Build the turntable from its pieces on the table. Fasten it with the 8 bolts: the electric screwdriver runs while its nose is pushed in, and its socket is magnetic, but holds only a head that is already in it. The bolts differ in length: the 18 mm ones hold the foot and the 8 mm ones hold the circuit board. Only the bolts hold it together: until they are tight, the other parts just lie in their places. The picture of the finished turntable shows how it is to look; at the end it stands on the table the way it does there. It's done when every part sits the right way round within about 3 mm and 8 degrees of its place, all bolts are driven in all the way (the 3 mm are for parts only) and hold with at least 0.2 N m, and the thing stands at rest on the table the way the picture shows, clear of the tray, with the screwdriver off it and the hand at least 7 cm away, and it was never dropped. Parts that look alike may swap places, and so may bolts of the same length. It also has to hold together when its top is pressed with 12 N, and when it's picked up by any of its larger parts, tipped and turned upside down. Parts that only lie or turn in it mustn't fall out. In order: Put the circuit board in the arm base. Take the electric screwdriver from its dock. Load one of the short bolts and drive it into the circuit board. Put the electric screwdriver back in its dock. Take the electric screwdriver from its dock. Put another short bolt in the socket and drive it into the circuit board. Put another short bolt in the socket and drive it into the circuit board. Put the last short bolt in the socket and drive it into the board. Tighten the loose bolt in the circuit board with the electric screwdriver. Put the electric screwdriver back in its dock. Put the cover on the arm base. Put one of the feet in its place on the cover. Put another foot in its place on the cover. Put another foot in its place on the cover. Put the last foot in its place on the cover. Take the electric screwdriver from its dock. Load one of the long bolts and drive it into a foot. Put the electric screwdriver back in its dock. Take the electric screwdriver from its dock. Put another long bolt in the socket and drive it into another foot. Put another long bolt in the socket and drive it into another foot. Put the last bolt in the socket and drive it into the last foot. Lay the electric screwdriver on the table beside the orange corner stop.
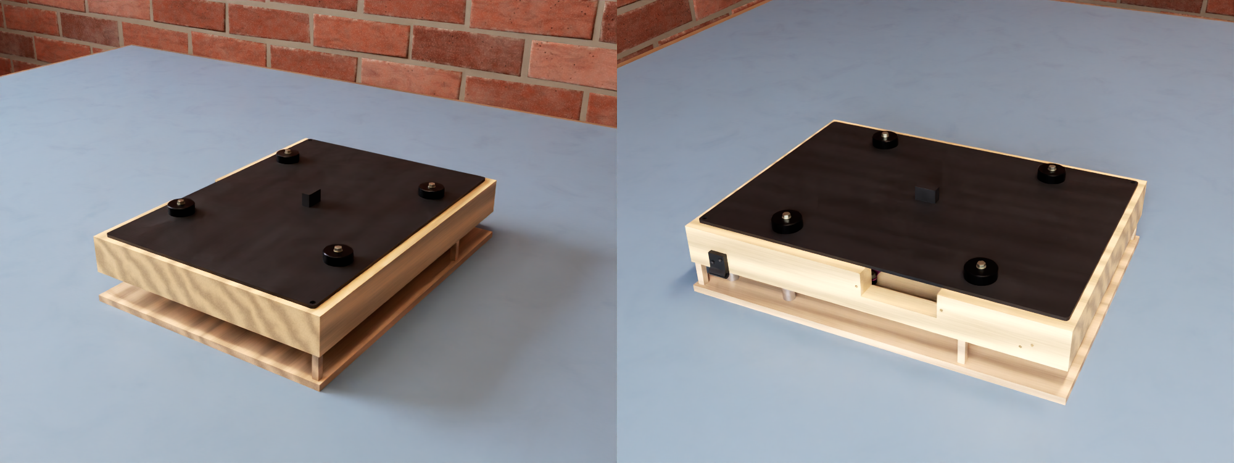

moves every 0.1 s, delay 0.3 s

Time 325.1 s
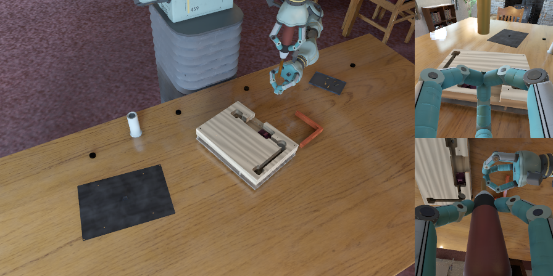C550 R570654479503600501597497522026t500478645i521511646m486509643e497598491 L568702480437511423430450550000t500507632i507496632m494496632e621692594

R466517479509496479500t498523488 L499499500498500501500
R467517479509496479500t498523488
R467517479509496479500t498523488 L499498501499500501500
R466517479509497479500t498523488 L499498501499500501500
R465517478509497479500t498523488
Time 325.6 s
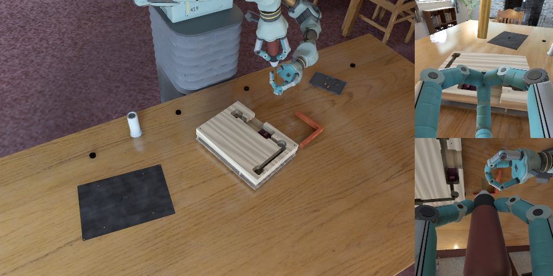C550 R559659471528595512592470524026t500478645i521511646m486509643e474603474 L568702480437509423430450552000t500507632i507496632m494496632e620694595

R464517478509497479500t498523488 L499499500499500501500
R466517478508497480500t498523488 L498499500499500501500
R468516480508497481500t498523488 L498499501498500501500
R472514482507497483500t498523488
R476511485506497485500t498523488
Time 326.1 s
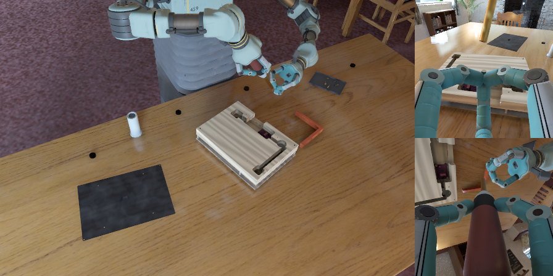C550 R547666463553581525578442523026t500478645i521511646m486508643e447621463 L568702480437507423431450552000t500507632i507496632m494496632e619696595

R480509488505498488500t498523488
R484507490504498490500t498523488
R487505493503499493500t498523488 L499499501499500501500
R491503495502499495500t498523488
Rt498523488
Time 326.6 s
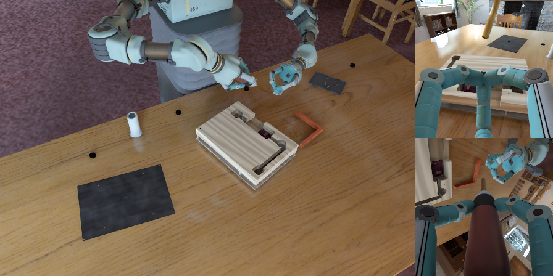C550 R537672456568565534563425520026t500478645i521511646m486508643e431638461 L568702480437505423431450553000t500507632i507496632m494496632e618697595

Rt498523488
Rt498523488
Rt498523488
Rt498523488
Rt498523488
Rt498523488
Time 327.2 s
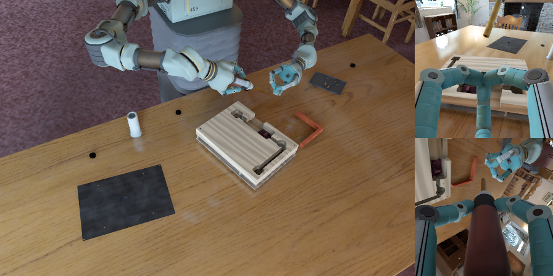C550 R534673454571561536558421519026t500478645i521511646m486508643e427643462 L568702480437504423432450553000t500507632i507496632m494496632e617698595

Rt498523488
Rt498523488 L500498501
Rt498523488
Rt498523488
Rt498523488
Rt498523488
Rt498523488
Rt498523488
Rt498523488
Rt498523488
Rt498523488
Rt498523488
Rt498523488
Rt498523488
Rt498523488
Rt498523488
Rt498523488
Rt498523488
Rt498523488
R501497503499500501500t498523488
R506493506498501504500t498523488
R512487511496501508500t498523488
R519480515494501513500t498523488
R525476519492501517500t498523488
R530474522491501520500t498523488
R533475524490502521500t498523488
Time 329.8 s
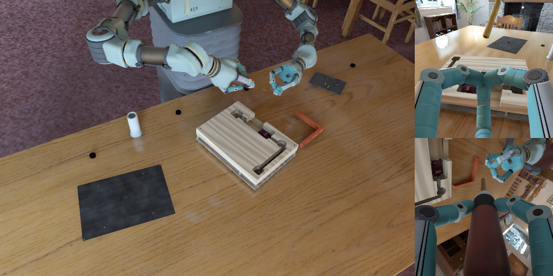C550 R537671456568565534562424520026t500478645i521511646m486508643e429640462 L568702480437504423432450553000t500507632i507496632m494496632e617698595

R534476525489502522500t498523488
R535479525489502522500t498523488
R535483525489502522500t498523488
R536487525489502522500t498523488
R536491525489502522500t498523488
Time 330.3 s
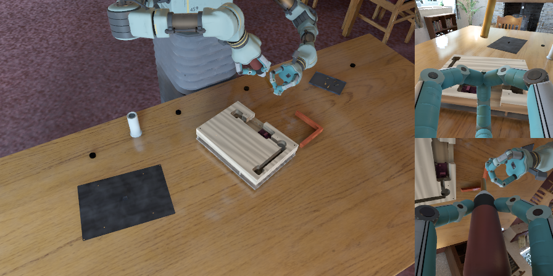C550 R549663464548585523581447527026t500478645i521511646m486508643e447621463 L568702480437504423432450553000t500507632i507496632m494496632e617698595

R534494524490502520500t498523488
R531497522491501518500t498523488
R527499520493501516500t498523488
R522500517494501513500t498523488
R518500514495501511500t498523488
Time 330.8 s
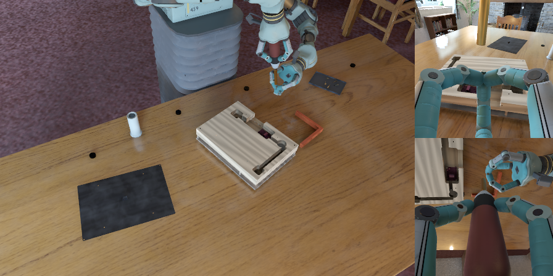C550 R563660473520598509593478530026t500478645i521511646m486508643e476605474 L568702480437504423432450553000t500507632i507496632m494496632e617698595

R513500511496501508500t498523488
R508499508497500505500t498523488
Rt498523488
R500498502t498523488
Rt498523488
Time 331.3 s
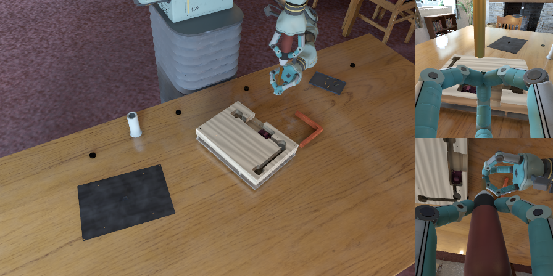C550 R571661479503600502595497530026t500478645i521511646m486508643e497602487 L568702480437504423432450553000t500507632i507496632m494496632e617698595

Rt498523488
Rt498523488
Rt498523488
Rt498523488
Rt498523488
Rt498523488
Rt498523488
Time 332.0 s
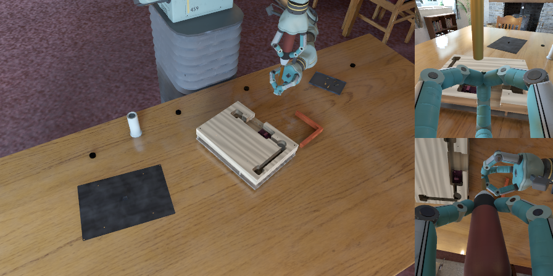C550 R572661479502600501595498530026t500478645i521511646m486508643e499602489 L568702480437504423432450553000t500507632i507496632m494496632e617698595

Rt498523488
Rt498523488
Rt498523488m526486481
Rt498523488
Rt498523488
Rt498523488
Rt498523488
Rt498523488
Rt498523488
Rt498523488
Rt498523488
Rt498523488
Rt498523488
Rt498523488
Rt498523488i471481480
Rt498523488
Rt498523488
Rt498523488m525485481
Rt498523487
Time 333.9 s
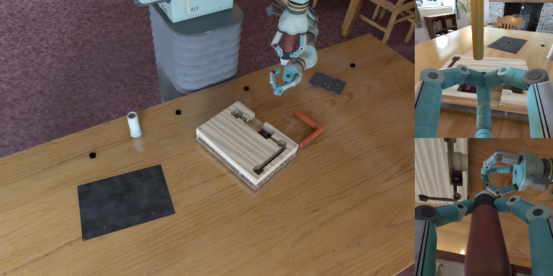C550 R572661479502600501595498530026t500478645i522511646m486509643e499602489 L568702480437504423432450553000t500507632i507496632m494496632e617698595

Rt498523487
Rt498523487
Rt498523488
Rt498523488
Rt498523488
Rt498523488
Rt498523487
Rt498523487
Rt498523488
Rt498523488i470482480
Rt498523488
Rt498523488
Rt498523487
Rt498523487
Rt498523488
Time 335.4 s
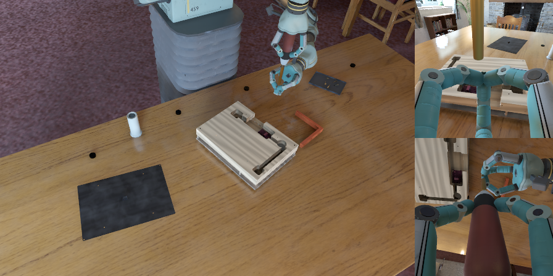C550 R572661479502600501595498530026t500478645i521511646m486509643e499602489 L568702480437504423432450553000t500507632i507496632m494496632e617698595

Rt498523488
Rt498523488
Rt498523487
Rt498523487
Rt498523487
Rt498523487
R497498502t498523487
R496501503t498523488
R495504504500499500500t498523488
R495507504t498523487
R496508503500498500500t498523487
R497507502t498523487
R498505501t498523487
Rt498523487
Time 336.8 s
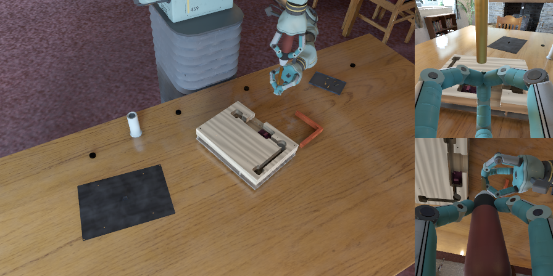C550 R571663480502600501595498531026t500478644i521511646m486509643e499602488 L568702480437504423432450553000t500507632i507496632m494496632e617698595

Rt498523487
Rt498523487
R498498501t498523487
Rt498523487
Rt498523487
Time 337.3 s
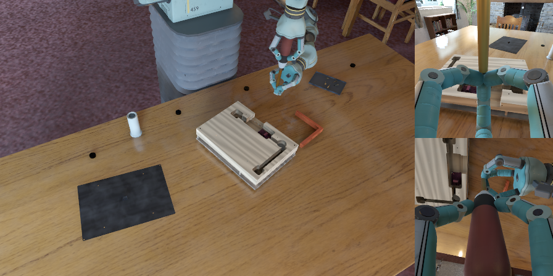C550 R571666480502600501595498532026t500478644i521511646m486509643e498603488 L568702480437504423432450553000t500507632i507496632m494496632e617698595

Rt498523487i471481479
Rt498523487
Rt498523487
Rt498523487
Rt498523487
Rt498523487
Rt498523487
Rt498523487
R497498501t498523487
R497498500t498523487
Rt498523487
Rt498523487
Rt498523487
Rt498523487
Rt498523487
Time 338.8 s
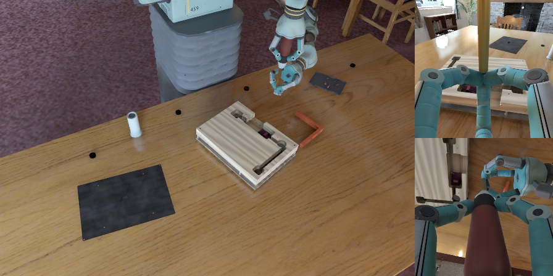C550 R571666480502600501595498532026t500478644i522511646m486509643e498603487 L568702480437504423432450553000t500507632i507496632m494496632e617698595

Rt498523487
Rt498523487
Rt498523487
Rt498523487
Rt498523487
Rt498523487
Rt498523487
Rt498523487
Rt498523487
R497497501t498523488
Rt498523488
Rt498523487
R497497501t498523487
Rt498523487
Rt498523487
Rt498523487
Rt498523487
Rt498523488
Rt498523488
Rt498523487
Rt498523487
Rt498523487
Rt498523487
Rt498523487
R498499501t498523488
R498502501t498523488
R498503501t498523487
R498502501t498523487
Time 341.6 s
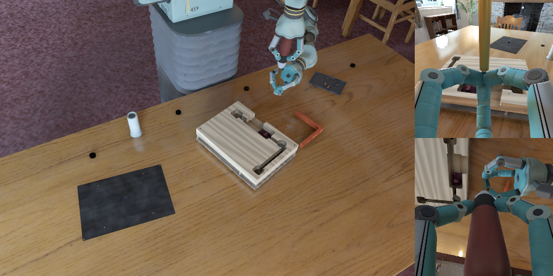C550 R570665480502600501595498532026t500478644i522511646m486509643e498603487 L568702480437504423432450553000t500507632i507496632m494496632e617698595

R498500501t498523487
Rt498523488
Rt498523488
R498496501t498523487
R498493501t498523487
R498489501t498523487
R498485501t498523488
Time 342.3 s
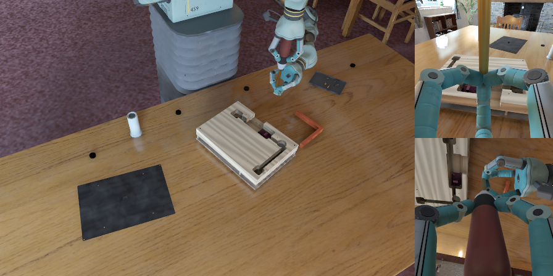C550 R570667480502600501595498532026t500478644i522511646m486509643e498604487 L568702480437504423432450553000t500507632i507496632m494496632e617698595

R498482501t498523488
R498481501t498523487 Lm504503497
R498482501t498523487 Lt500496498i494504496m505503497
R497485501t498523487 Lt500495497i493504495m506504496
Rt498523488 Lm506504495
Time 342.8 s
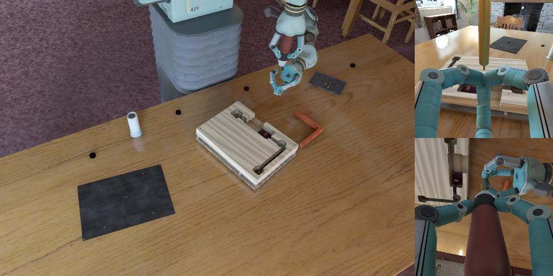C550 R570662480502600501595498532026t500478644i522511646m486509643e498602488 L568702480437504423432450553000t500507632i507496632m494496632e617698595

R497494501t498523488 Lt500495496i492505494m507504495
Rt498523487
Rt498523487
Rt498523487 Lm506504495
Rt498523488
